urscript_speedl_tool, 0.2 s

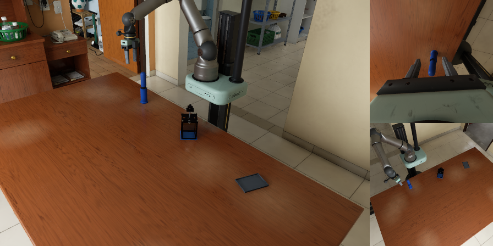R -284 611 1641, 2 99 -13, 49 10 86, 56. Base. Camera 848, 2 53 85, 100 -4 0

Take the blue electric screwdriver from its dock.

speedl(in_tool([-0.111, -0.020, 0.012, -0.12, 0.11, -0.63]), a=5)
rq_move(126)
set_base([0.000, 0.000, 0.00])
